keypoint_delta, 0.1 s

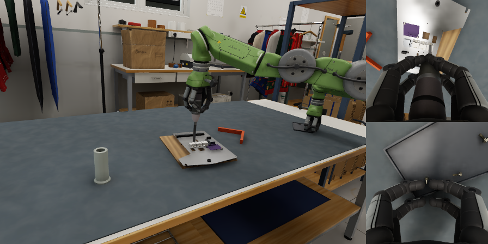R 724 402 1174, 1 100 -2, 69 0 72, 6, tips 18 -11 130, 18 11 131, -18 11 131, -18 -10 130. L 68 226 855, 0 99 11, -85 6 -52, 0, tips 22 3 141, 18 -9 143, -18 -8 143, -18 18 146. Base. Camera 404, 2 31 95, 100 -6 0

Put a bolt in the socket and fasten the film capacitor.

R499502501497501498503501504t500500500i500500500m500500500r500500500 L500499500500499500500499500t496494496i500522488m500520488r500471485 B500500500
